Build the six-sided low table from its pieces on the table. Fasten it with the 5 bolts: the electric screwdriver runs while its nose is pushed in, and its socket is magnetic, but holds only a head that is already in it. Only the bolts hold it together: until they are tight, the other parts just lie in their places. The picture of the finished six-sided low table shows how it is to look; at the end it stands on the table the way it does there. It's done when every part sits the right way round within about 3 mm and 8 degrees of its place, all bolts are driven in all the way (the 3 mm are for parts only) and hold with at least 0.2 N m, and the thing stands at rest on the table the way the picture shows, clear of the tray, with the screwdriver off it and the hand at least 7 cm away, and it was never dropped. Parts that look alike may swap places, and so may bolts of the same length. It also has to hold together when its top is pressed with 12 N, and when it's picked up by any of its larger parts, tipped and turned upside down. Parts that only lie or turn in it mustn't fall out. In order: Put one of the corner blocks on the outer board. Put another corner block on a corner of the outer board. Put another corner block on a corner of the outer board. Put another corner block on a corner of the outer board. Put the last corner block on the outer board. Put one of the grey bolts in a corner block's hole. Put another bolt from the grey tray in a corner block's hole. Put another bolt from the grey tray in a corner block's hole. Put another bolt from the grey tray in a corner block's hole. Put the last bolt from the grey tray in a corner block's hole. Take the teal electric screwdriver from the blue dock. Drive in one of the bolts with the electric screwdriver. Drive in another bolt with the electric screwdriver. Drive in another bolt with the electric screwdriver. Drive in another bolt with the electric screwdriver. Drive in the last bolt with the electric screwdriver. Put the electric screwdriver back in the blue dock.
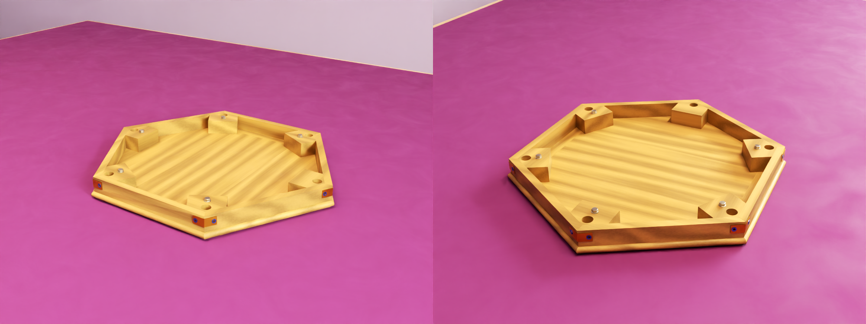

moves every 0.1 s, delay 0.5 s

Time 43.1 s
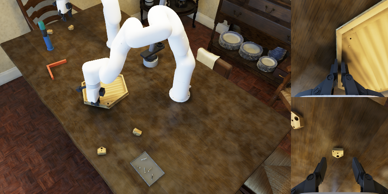C550 R350750656500600500546500589062e425632608 L432765458497600499524502597007e515641475

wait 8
L501503500500500501519
hold
hold
hold
hold
hold
hold
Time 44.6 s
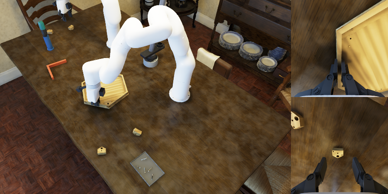C550 R350750656500600500546500589062e425632608 L432766458496600499524501597015e515641475

hold
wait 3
L499500500
hold
hold
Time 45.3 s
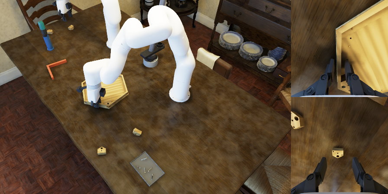C550 R350750656500600500546500589062e425632608 L432766458496600499524502597026e515641475

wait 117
R500500500500501500503
R500501499500508500500
R501502498500517500497
R503504497500525500500
R503504497500532500493
R502505497500535500500
R503505497500535500500
R505505497500536500500
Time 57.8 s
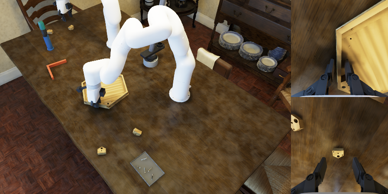C550 R350750656500600500556500583065e425632608 L432766458496600499524502597026e515641475

R502504497500535500496
R502505497500535500500
R503505497500535500500
R503504496500535500500
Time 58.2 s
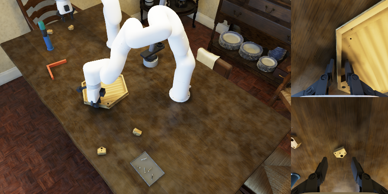C550 R351752655500600500585500552058e425632608 L432766458496600499524502597026e515641475

R503504496500534500500e498500495
R503504498500528500500
R502503498500520500500
R501501500500510500500
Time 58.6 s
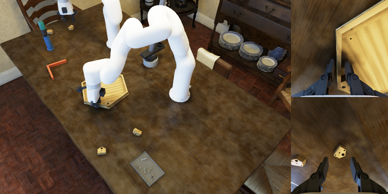C550 R353754654500600500600500496054e425633607 L432766458496600499524502597026e515641475

hold
hold
R500500500500500500500
hold
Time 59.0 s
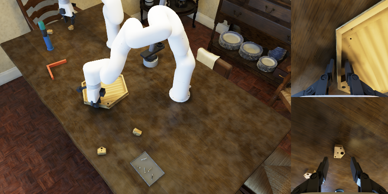C550 R354756652500600500590500457054e424633605 L432766458496600499524502597026e515641475

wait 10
R500504500
R500510500
R500517500
R499522500
R500523500
R500519500
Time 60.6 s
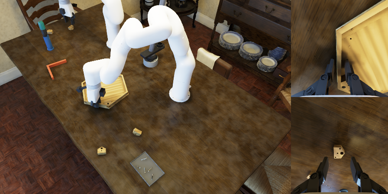C550 R354756652500600500589500454054e424633605 L432766458496600499524502597026e515641475

R500512500
hold
hold
R500500500
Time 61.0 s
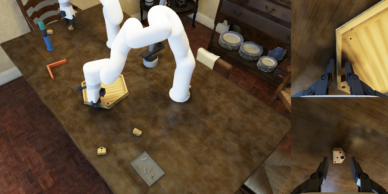C550 R354763652500600500589500454054e415636602 L432766458496600499524502597026e515641475

R500500500500500500468
hold
hold
hold
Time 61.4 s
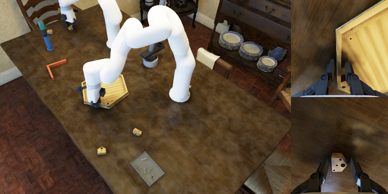C550 R354768652500600500589500454054e412637601 L432766458496600499524502597026e515641475

hold
hold
hold
hold
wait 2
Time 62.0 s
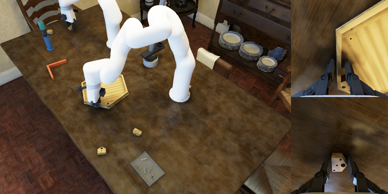C550 R354768652500600500589500454033e412637601 L432766458496600499524502597026e515641475

hold
hold
hold
hold
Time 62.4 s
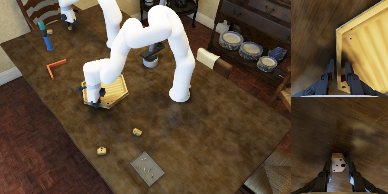C550 R354768652500600500589500454032e412637601 L432766458496600499524502597026e515641475

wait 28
L500499500
R500493500 L500492500
R500483500 L500483500500500500504
R502472496498500499500 L500469499501500501500
R506467489495500496500 L502458498502501502506
R513471476490500492500 L504450497503504507500
R521479461483500487500 L510447497506508511505
R526485450479499483500 L513446498506509514500
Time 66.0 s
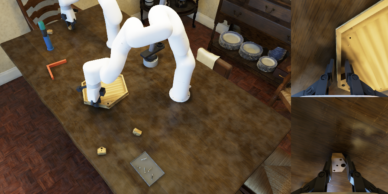C550 R354764652499600500589501454032e415636602 L432762458495600499524502597026e517640475

R525486448477499483500 L515448501505510514505
R526485448477499483500 L515449508503511513500
R527485448477498483500 L515449510502510512505
R525484449478498483500 L513451517500510510500
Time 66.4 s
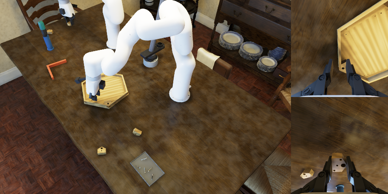C550 R359753643510599486588485455032e428632607 L434743457486599505530500595037e533633476

R526484448478498482500 L511450519498509510504
R525483448478498483500 L510450523497510510500
R524484450478497483500 L511453525497510510505e541509502
R524483450479497483500 L512453528498511511500
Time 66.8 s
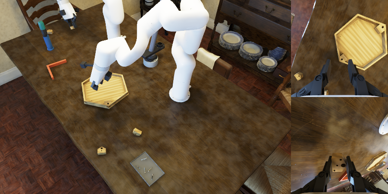C550 R370747622532585458581453466032e426632606 L440721460468594512544503590048e555630481

R524482450480497484500 L513453526498511511500
R524481450481497484500 L515453527499512512500
R523482451482496485500 L515455526500512514500
R524481452482496485500 L512464525501512515500
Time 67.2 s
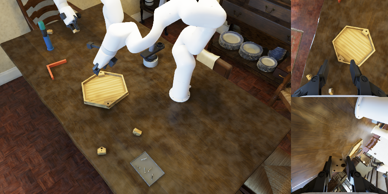C550 R381740600552559438567427487032e419634602 L445700469456589514555514582057e574633484

R525480452483496485500 L507474524501511514500
R524480453484496486500 L499492518501507509500
R524480453485495486500 L491504510501503504500
R524479452486495486500 L491509505
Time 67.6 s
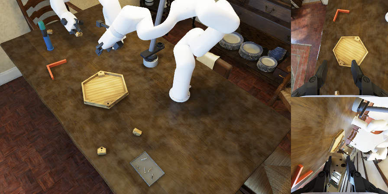C550 R391733580565529430549414511032e414637597 L451681481443580521564527572058e590639483

R523480454487495487500
R524480453488495488500
R523479454488495488500
R522478454489495488500
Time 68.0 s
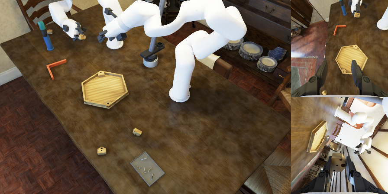C550 R400725563573502431532411531032e411639593 L451675488435571528567536565058e596643479

R522478453490495488500
R522477453491495489500e505506478
R522477454492495489500
R523476454492495489500
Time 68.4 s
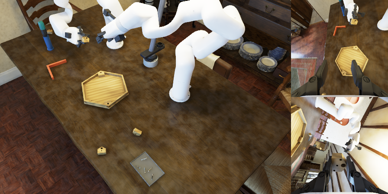C550 R411715541576474441511415551032e410641585 L450676489435571528567535565058e594642479

R523477455493495489500
R523477454493495490500
R521477455494496490500
R522476455495496490500
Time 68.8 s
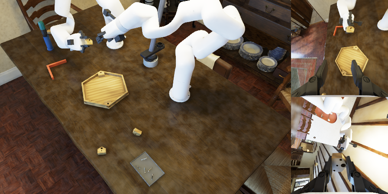C550 R421705522576455453492422562032e412644576 L450676489435571528567535565058e594642479

R520478458496496490500
R515483468497497492500
R511488477497499494500
R504494487499501497500
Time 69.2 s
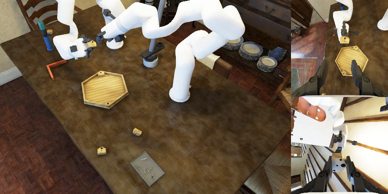C550 R430695503572440465476431568032e414647568 L450676489435571528567535565058e594642479

hold
R500500499
hold
R500500500
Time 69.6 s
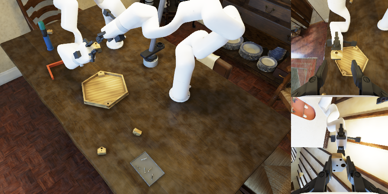C550 R437688490566430472465438570032e416649563 L450676489435571528567535565058e594642479

hold
hold
hold
hold
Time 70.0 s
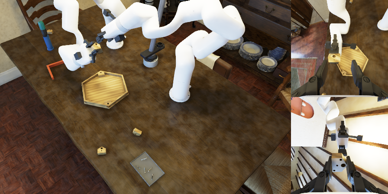C550 R438687488565430471465438570032e416649563 L450676489435571528567535565058e594642479

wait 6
L499502498
L496506494
L493512490501500501500
L490518487
L488520487501500501500
L488518494
L488515499
L490512503
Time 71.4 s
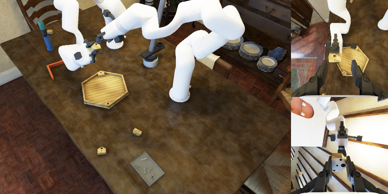C550 R437687488565430471465438570032e416649563 L449678487435571528567536565058e592641478

L493508502
L496504502
hold
hold
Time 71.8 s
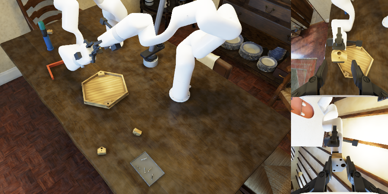C550 R437687488565430471465438570032e416649563 L444686483434570529567535565058e586638475

L500499500500500500471
hold
hold
hold
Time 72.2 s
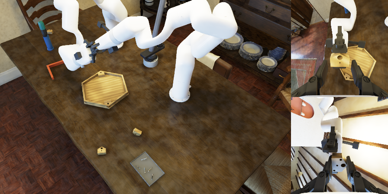C550 R437687488565430471465438570032e416649563 L441689484434570529567535566058e584636475

hold
hold
hold
hold
hold
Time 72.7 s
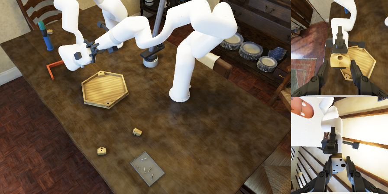C550 R437687488565430471465438570032e416649563 L441688484434570529567535566045e584636475

hold
hold
hold
hold
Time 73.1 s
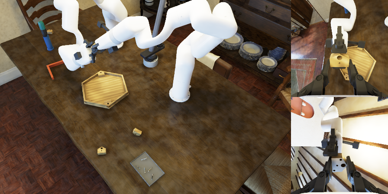C550 R437687488565430471465438570032e416649563 L441688484435570529567535566040e584636475

hold
R500500500500499499517
hold
hold
R500500500500500500500
R500500500
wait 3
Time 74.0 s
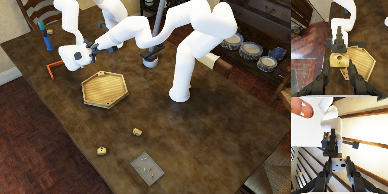C550 R437687488565429472464439570034e416650563 L441688484435570529567535566040e584636475

hold
hold
hold
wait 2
R499501500 L501499500
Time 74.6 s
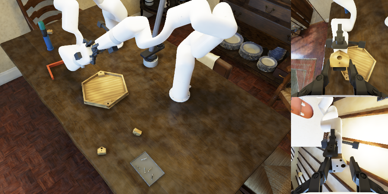C550 R437687488565429472464439570049e416650563 L441688484434570529567535566040e584636475

R496505502 L503497499
R491510504 L506494497
R486515506 L507493497
R485515507e493511492 L506494498
R487514506 L503496499
R492509504 L501499499
R495506502
hold
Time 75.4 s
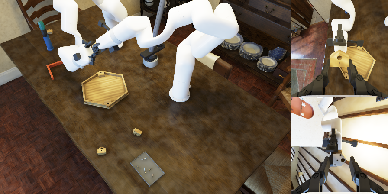C550 R434691490565429472464439570049e413652561 L443686483434569529567536566040e586638475

hold
hold
hold
hold
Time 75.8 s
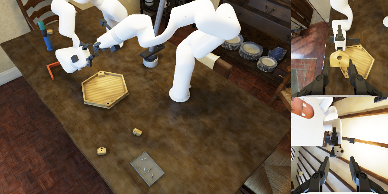C550 R430695492565429471464439570049e411655559 L444686483434570529567535566040e587638475

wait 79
R499500503499500502500 L499502501499501500500
R496501508498501507500 L499508503496504499500
R491502516496502513504 L498517507492508497500
R485504525493502521500 L497528511488513495500
R482506532490502528500 L496537515484517493500
R479506536487502532500 L497543516482520492500
R478506539485501535500 L499548518480524491500
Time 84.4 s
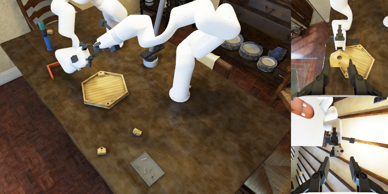C550 R430696492566430472465439571049e411655560 L444686483435570529567536564040e587638475

R479506539485500536500 L502550518481526491500
R480506538485498536500 L504550518481527491500
R479507537484497536500 L507551515483527491500
R479507537484495536500 L509550515484528490500
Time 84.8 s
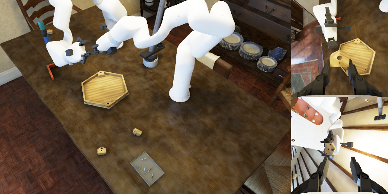C550 R424698503584451476488440579054e412649567 L442699488447580527581540542040e576634475

R479507536485493535500 L511549514485528490500
R478507535486492535500 L513548515486529489500
R478507534486491535500 L515549512487530489500
R478506534487489536504 L515547511490528490500
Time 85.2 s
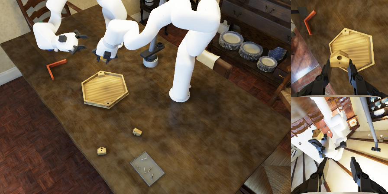C550 R415700519598493482514459590053e417640579 L443720495467593519594534497040e561630478

R479506533489487535500 L512543507493520492500
R479506533490486535500 L506536503496512495500
R479506533491485534500 L503528502
R478505533493484534497 L501518501
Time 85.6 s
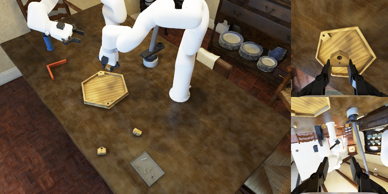C550 R406704534592537487519489598053e428633592 L448740501489599508587514453040e544630482

R478505533495483535500 L501509499
R479505532497482534500e541514546
R480505531499482532500
R482504527501484528500
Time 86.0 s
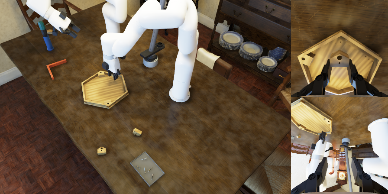C550 R397706548566575491501511599058e443630609 L452758504501600500572500431040e532633486

R486502520502488522500
R492502512502493513500
R497501506501496507500
hold
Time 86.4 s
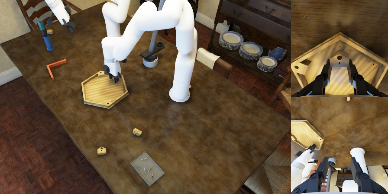C550 R387708561527596496471512595054e459635627 L453761504500600500572500431040e531634486

hold
hold
hold
hold
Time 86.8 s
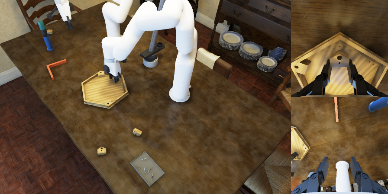C550 R382709569501600499455501589054e467640634 L453761504500600500572500431040e531634486

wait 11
L501501501
L504504504499501500500
L508507508
L508507508
L507505506
L505503505
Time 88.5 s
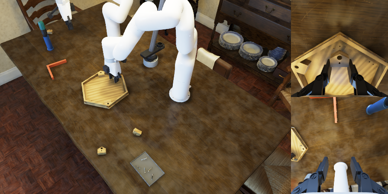C550 R382709569500600499454500589054e467640634 L453761504500600500572500431040e531634486

L504502505
L503501503
L503501502
L501502501
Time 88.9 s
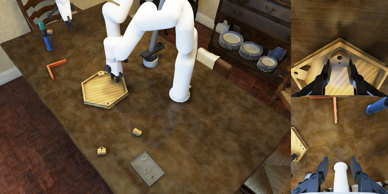C550 R382709569500600499454500589054e467640634 L455763506500600499572499430040e531634487

L501502501
hold
L501501501500500500500
hold
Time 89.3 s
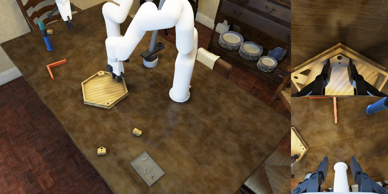C550 R382709569500600499454500589054e467640634 L457764508500600499572499430040e531634487

hold
Le498500495
hold
L500502501
L500503500
hold
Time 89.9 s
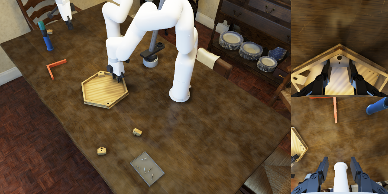C550 R382709569500600499454500589054e467640634 L457765508500600499572500431040e531634487

L500502500
hold
hold
hold
